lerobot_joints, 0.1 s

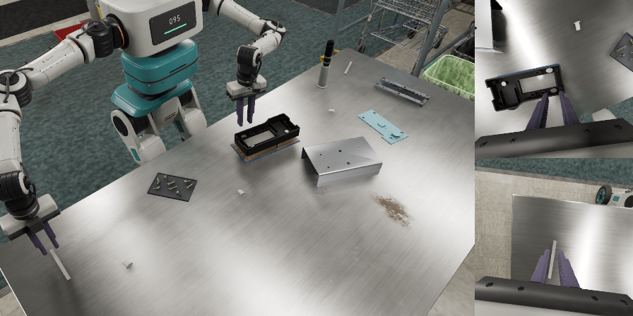R joints 77 84 -96 57 -81 73 -21, 345 -701 814, 1 0 -100, 12 99 0, 22. L joints 72 16 -71 92 74 -103 50, 448 29 889, 0 -2 -100, -37 -93 2, 27. Torso joints 344. Base. Camera 1119 -791 1745, -46 54 -70, 75 66 1
{"right_j1.pos": 76.8, "right_j2.pos": 84.3, "right_j3.pos": -95.6, "right_j4.pos": 57.4, "right_j5.pos": -80.6, "right_j6.pos": 73.4, "right_j7.pos": -21.2, "right_grip.pos": 17, "left_j1.pos": 72.3, "left_j2.pos": 15.5, "left_j3.pos": -71.4, "left_j4.pos": 92.5, "left_j5.pos": 73.8, "left_j6.pos": -102.9, "left_j7.pos": 50.5, "left_grip.pos": 21, "t1.pos": 343.5, "forward.pos": 0.0, "left.pos": 0.0, "turn_left.pos": 0.0}

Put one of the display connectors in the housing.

{"right_j1.pos": 76.1, "right_j2.pos": 83.9, "right_j3.pos": -95.8, "right_j4.pos": 56.9, "right_j5.pos": -80.0, "right_j6.pos": 72.6, "right_j7.pos": -21.4, "right_grip.pos": 17, "left_j1.pos": 72.3, "left_j2.pos": 15.5, "left_j3.pos": -71.4, "left_j4.pos": 92.4, "left_j5.pos": 73.8, "left_j6.pos": -102.9, "left_j7.pos": 50.5, "left_grip.pos": 21, "t1.pos": 343.5, "forward.pos": 0.0, "left.pos": 0.0, "turn_left.pos": 0.0}
